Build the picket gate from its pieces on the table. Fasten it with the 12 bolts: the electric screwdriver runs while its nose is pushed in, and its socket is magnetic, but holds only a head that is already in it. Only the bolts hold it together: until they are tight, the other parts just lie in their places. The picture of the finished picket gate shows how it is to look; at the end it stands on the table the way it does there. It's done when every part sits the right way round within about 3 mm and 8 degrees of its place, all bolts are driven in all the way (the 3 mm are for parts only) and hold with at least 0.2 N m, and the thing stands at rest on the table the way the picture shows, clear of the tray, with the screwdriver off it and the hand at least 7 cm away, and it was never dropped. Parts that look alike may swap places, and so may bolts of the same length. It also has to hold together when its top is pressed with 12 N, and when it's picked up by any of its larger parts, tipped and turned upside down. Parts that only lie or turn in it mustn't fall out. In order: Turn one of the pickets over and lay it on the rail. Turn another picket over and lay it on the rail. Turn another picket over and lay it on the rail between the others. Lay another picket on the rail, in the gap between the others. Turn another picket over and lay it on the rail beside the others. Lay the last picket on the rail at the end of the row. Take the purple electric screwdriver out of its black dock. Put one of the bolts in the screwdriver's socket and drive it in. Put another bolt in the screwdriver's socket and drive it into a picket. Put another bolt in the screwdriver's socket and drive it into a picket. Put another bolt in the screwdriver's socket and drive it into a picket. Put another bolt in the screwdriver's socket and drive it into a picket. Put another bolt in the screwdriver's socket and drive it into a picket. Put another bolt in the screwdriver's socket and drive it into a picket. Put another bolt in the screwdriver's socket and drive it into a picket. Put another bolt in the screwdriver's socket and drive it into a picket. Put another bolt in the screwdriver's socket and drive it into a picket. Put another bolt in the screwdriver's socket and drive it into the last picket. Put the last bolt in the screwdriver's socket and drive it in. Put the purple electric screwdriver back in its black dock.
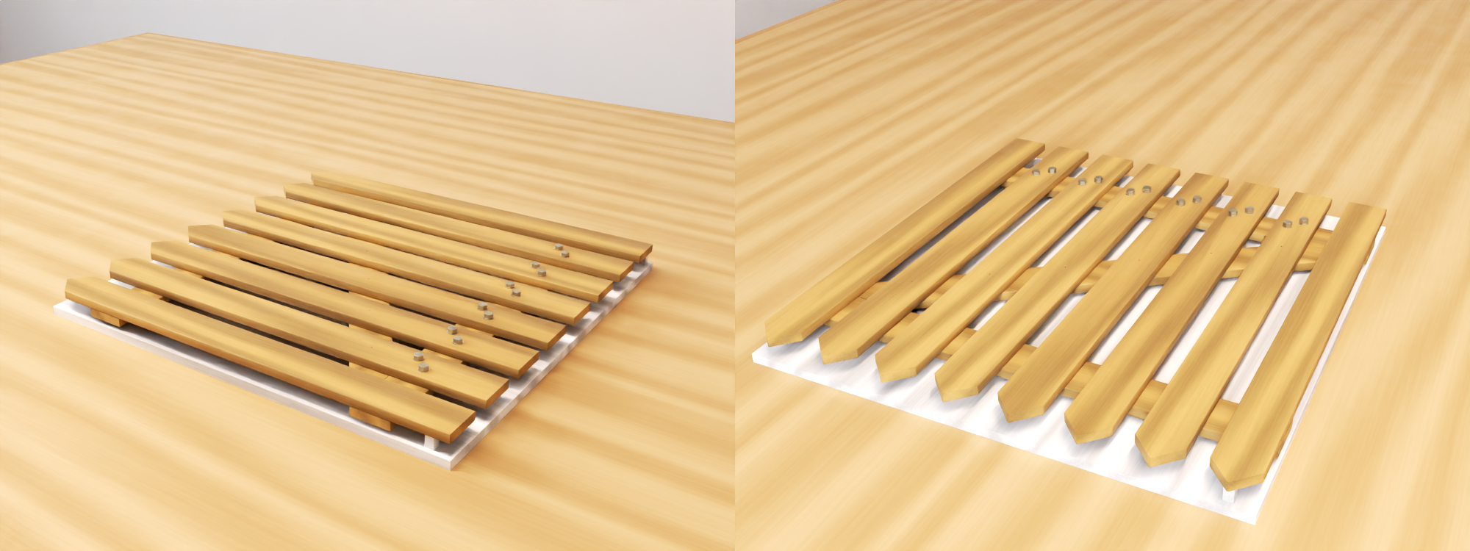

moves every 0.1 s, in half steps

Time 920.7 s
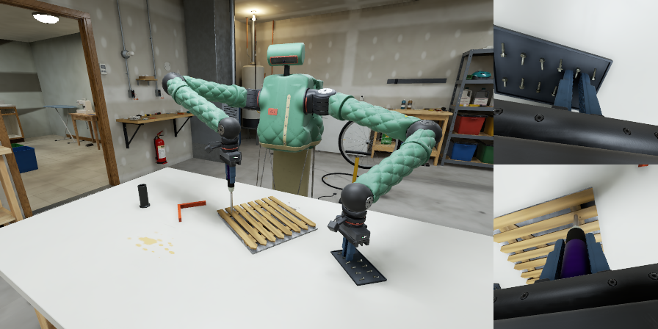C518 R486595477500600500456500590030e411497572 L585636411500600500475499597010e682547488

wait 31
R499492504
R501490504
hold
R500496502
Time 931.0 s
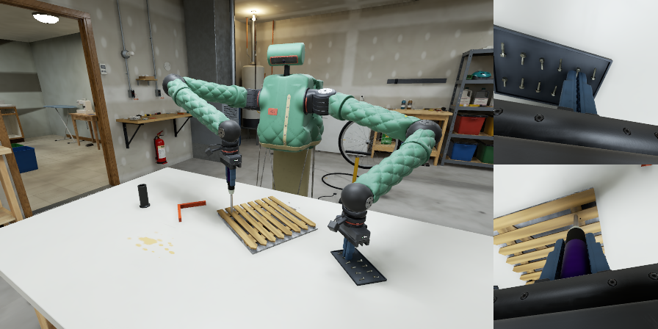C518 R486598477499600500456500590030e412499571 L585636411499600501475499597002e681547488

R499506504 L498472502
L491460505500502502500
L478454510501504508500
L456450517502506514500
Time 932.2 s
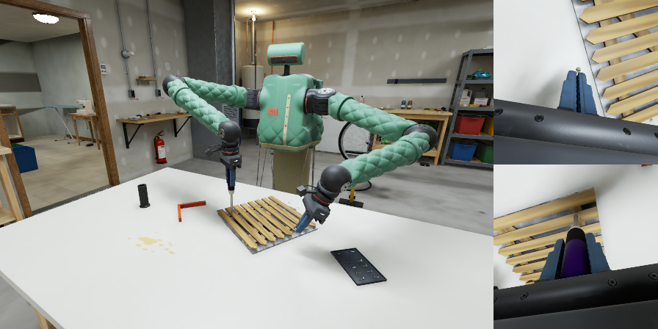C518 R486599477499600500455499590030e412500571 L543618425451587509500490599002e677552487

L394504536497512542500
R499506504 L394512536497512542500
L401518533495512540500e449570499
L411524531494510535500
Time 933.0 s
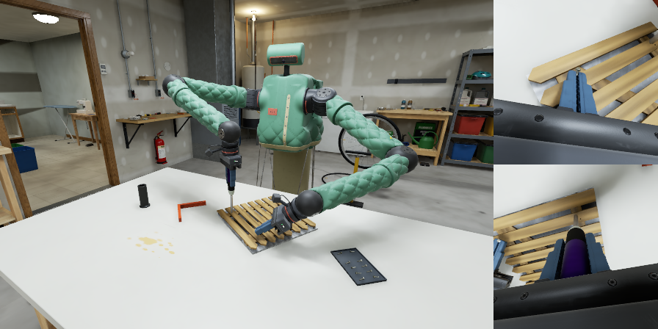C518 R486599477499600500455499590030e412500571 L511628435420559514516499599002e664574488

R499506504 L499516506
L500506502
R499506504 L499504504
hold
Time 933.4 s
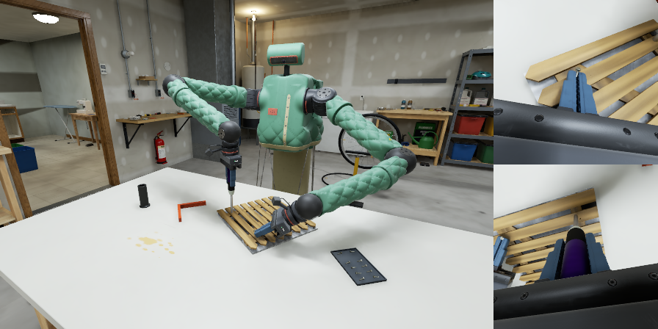C518 R486599477499600500455500590030e412500571 L511630435420558514516499599002e664576489

hold
hold
hold
R499506504
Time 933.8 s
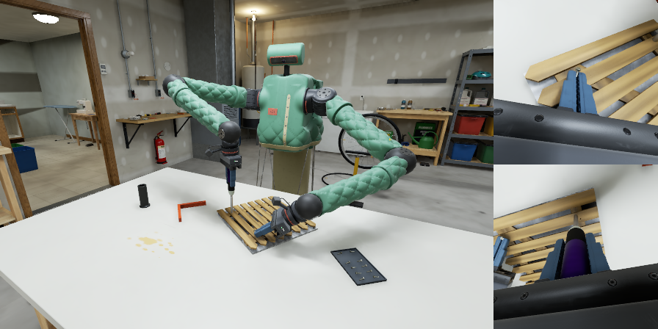C518 R486599477499600500456500590030e412500571 L511630435420558514516499599002e664576489

hold
hold
hold
hold
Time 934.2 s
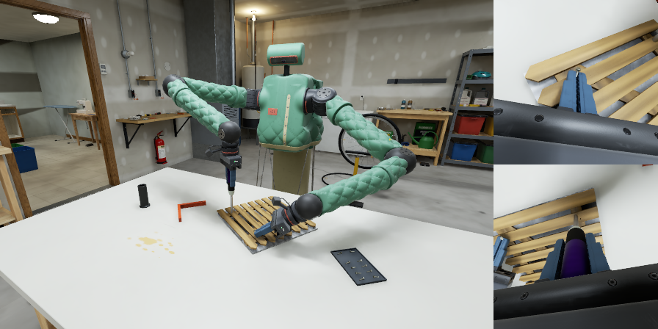C518 R486599477499600500455500590030e412500571 L511630435420558514516499599002e664576489

hold
hold
hold
hold
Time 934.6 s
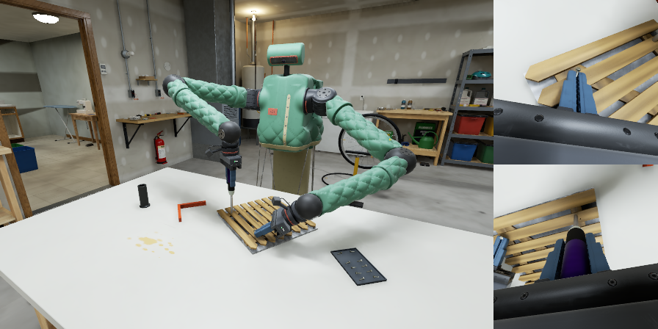C518 R486599477499600500455500589030e412500571 L511630435420558514516499599002e664576489

hold
hold
R500504502
R500500502
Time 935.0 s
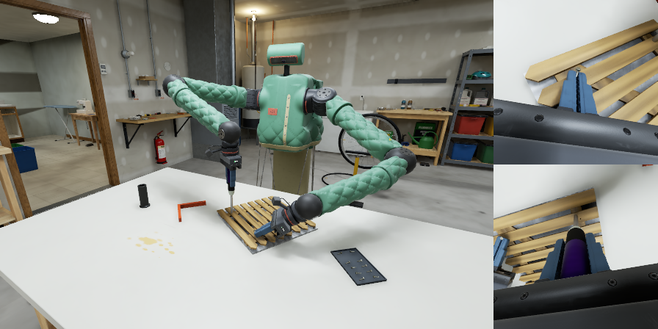C518 R486599477499600500455500590030e412500570 L511630435420558514516499599002e664576489

R500498502
R499498504
R499498504498498500500
R499496504500496500500
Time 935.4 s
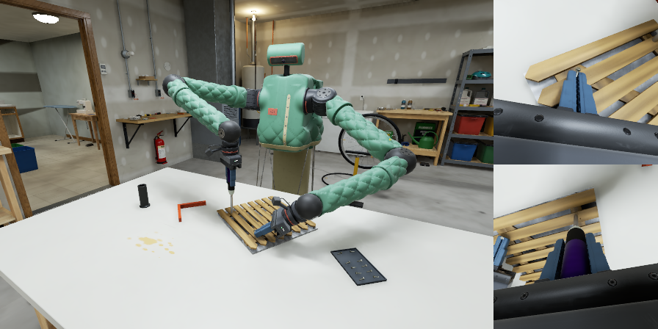C518 R486599477499600500455500589030e412500571 L511630435420558514516499599002e664576489

R500494502500496500500
R500492502500496500500
R499488504
R499486504498498500500
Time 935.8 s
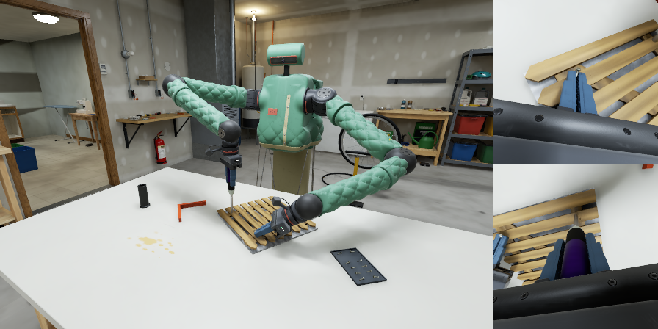C518 R486598477499600500453499588030e412500571 L511630435420558514516499599002e664576489

R499486504
R500490502500498500500
hold
hold
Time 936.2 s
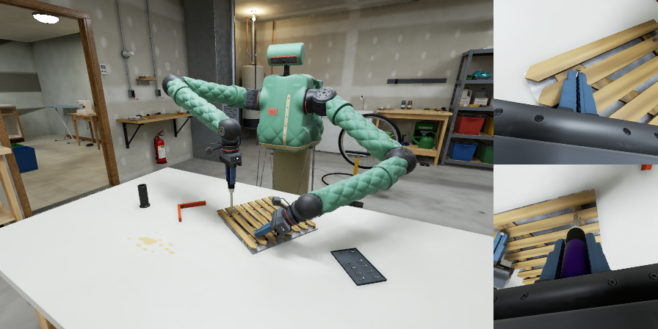C518 R486597477499600500452500588030e412499571 L511630435420558514516499599002e664575489

hold
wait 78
L499502504
L500496502
L499488504
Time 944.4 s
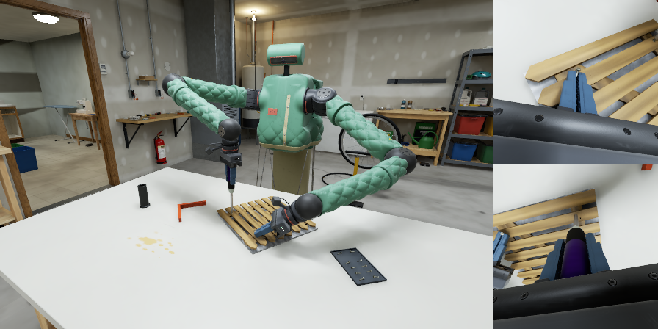C518 R486597477499600500452500587030e412499571 L511630435420558514516499599002e664575489

L503474505
L510462510500502502500
R499492504 L521454520501504504500
R503488505 L535454534503506509500
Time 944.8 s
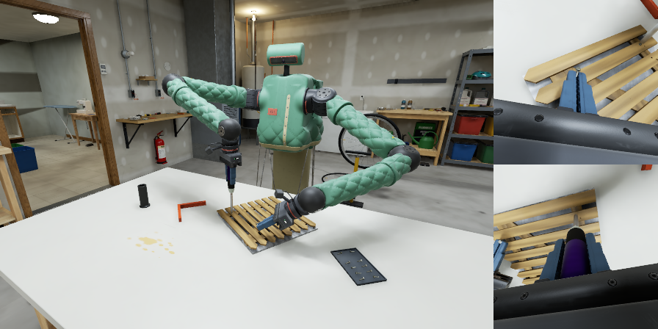C518 R486596477499600500452500587030e412499571 L514622438419557516518498598002e668573489

R508480503 L553454546504508513500
R521470506 L563460556505510515500
R537460509 L570462563507512516500e563502537
R555454512500502500500 L576466566507512517500
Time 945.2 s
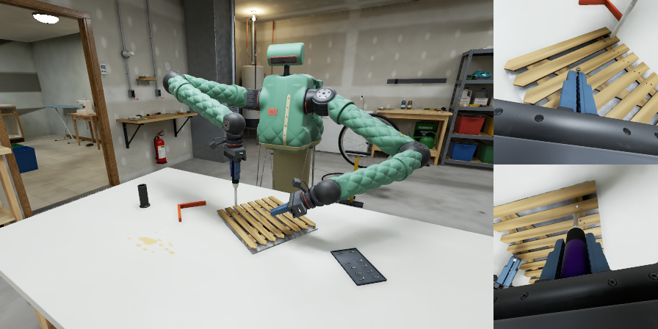C518 R492590478499600500452500588030e413496570 L528614450415547523525497597002e683571497

R573450513 L577472568507512517500
R585448513e545478463 L579478569507514517500
R593448514 L579480569507514517500
R592452518500502500500 L580484567507512519500
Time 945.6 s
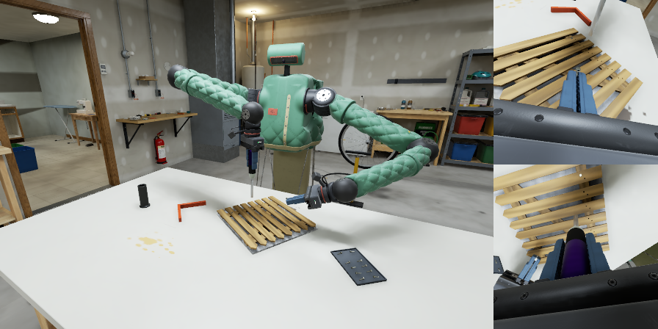C518 R511580480499600500452500588030e421489565 L545610464412535533534496594002e699569508

R593456516e554482461 L580488567507512519500e555490546
R595460517 L579494569507512517500
R594464518500502498500 L579502569507512517500
R593468516e560488460 L577508568507512517500
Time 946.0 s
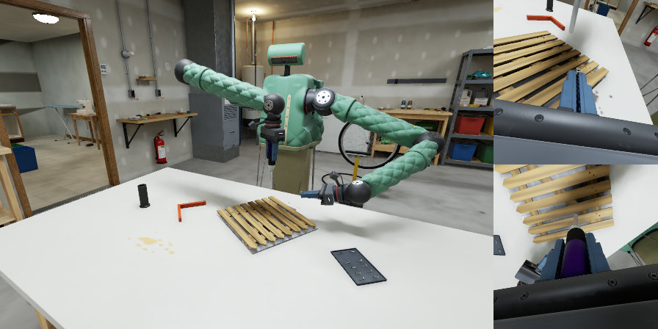C518 R531573483499600500454500589030e432484558 L562610478411521541542497591002e713564518

R593474516 L578510566507512519500
R597478517 L574512564507510517500
R599482517500502500500 L567514556505510515500
R597486517 L553510544504508513500
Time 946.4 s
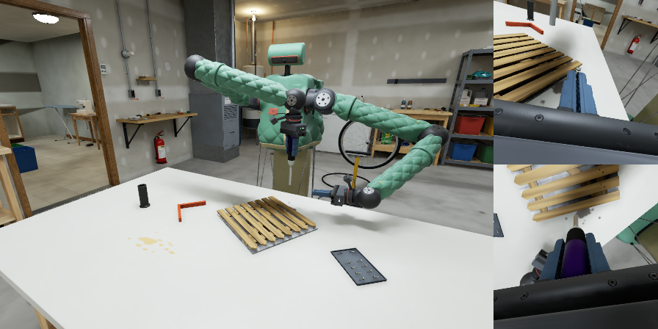C518 R552569487499600500455499589030e445481550 L577612490413508548548499588002e721557527

R599492517e581500457 L535506531503506509500
R597496517 L519504520
R593500516
R576508515
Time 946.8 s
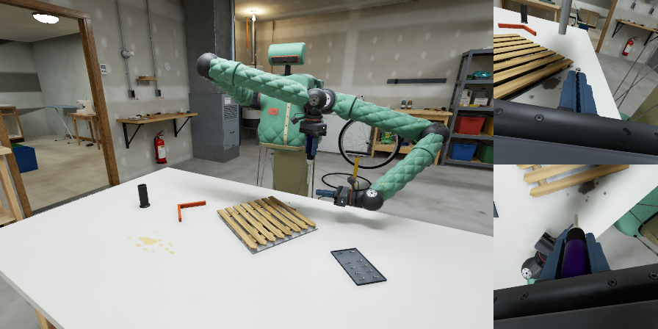C518 R572570489499600500455499589030e460480543 L581614493413506550550499587002e723555528

R559512512498502500500 L497496504500500500500
R535510508
R515508507
R503504505
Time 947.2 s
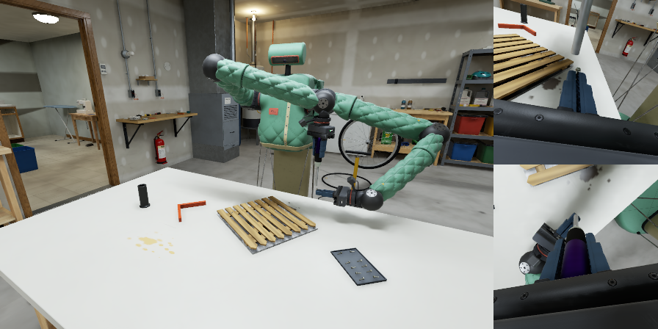C518 R579573491499600499456500590030e467481540 L581614493413506550550499587002e723555528

hold
hold
R502496502
hold
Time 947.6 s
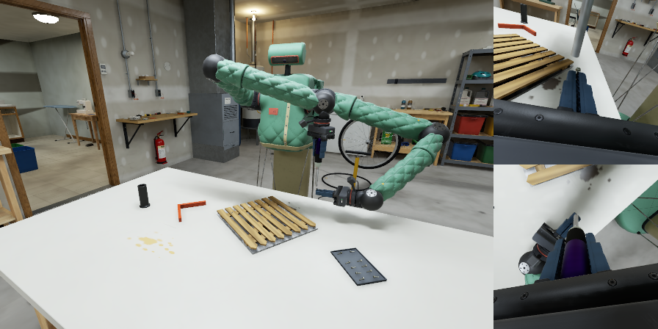C518 R579573490499600499456500590030e468481540 L581614493413506550550499587002e723555528

R499496504
hold
hold
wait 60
R499496504
